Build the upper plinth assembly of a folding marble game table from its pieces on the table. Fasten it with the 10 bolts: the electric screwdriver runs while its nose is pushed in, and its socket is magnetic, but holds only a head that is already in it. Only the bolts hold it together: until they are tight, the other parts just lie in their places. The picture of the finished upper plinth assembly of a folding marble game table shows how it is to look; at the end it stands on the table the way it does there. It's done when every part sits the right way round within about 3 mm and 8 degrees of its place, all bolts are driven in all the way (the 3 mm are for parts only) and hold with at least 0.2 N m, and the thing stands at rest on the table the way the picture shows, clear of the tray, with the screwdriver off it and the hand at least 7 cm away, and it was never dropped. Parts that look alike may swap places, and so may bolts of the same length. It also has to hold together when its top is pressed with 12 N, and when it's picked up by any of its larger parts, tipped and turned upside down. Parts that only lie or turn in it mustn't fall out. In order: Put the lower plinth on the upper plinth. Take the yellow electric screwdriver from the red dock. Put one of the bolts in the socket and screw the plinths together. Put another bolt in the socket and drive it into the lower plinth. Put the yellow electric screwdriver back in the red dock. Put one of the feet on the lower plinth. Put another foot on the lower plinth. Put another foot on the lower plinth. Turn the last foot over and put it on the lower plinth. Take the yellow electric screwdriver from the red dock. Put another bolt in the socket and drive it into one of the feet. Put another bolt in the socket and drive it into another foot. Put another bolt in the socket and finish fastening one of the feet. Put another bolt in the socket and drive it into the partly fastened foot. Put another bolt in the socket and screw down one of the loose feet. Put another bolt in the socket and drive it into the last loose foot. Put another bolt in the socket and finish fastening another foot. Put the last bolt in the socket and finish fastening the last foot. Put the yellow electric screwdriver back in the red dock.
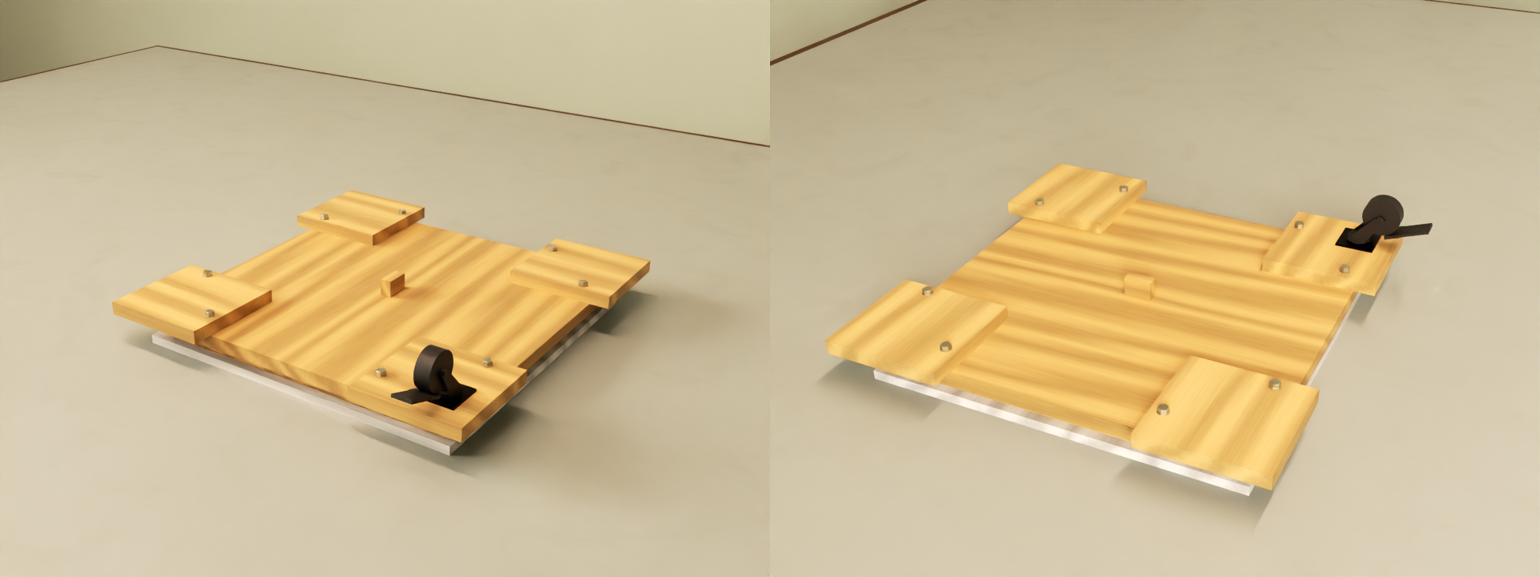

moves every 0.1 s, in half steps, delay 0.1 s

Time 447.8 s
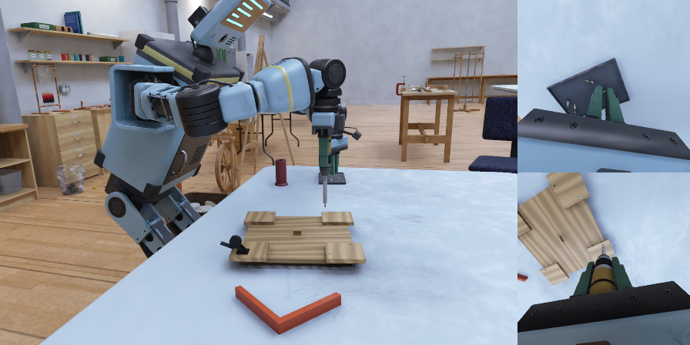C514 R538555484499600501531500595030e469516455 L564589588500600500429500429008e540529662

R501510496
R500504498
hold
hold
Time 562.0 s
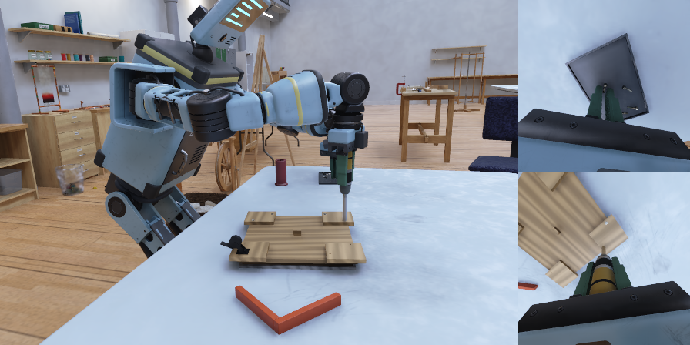C514 R548563471498600502555500583030e474520459 L567595595500600500430499572008e532550663

L502502500
hold
L500500500500500500492
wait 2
L502502498
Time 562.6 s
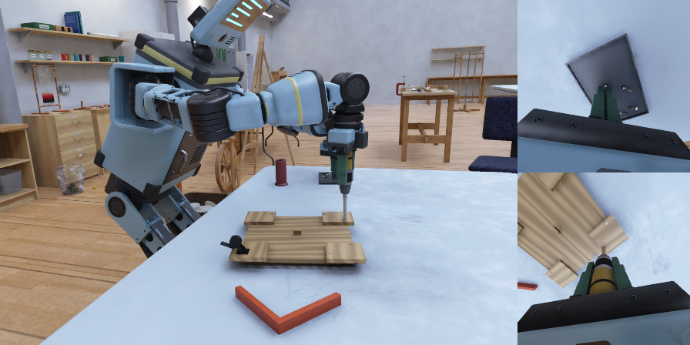C514 R548563471498600502555500583030e474520459 L567595595500600500430500572002e532550663

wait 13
R502512500 L502498500
R502508502 L502490500
R500500502 L499478494
R500488502 L492468485496498501500
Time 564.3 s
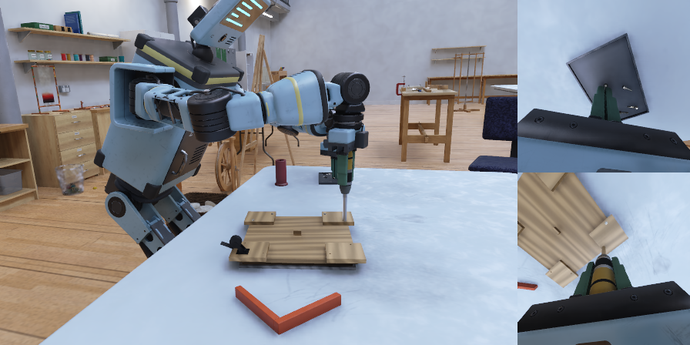C514 R548563471498600501555500583030e474519459 L567594595500600500430499572001e532549663

R499474504 L482462469487494504500
R497452510504498499500 L470456453479488509500
R489440519507496497500 L456456437472482512500
R479444533510494497500 L445464417467480516500
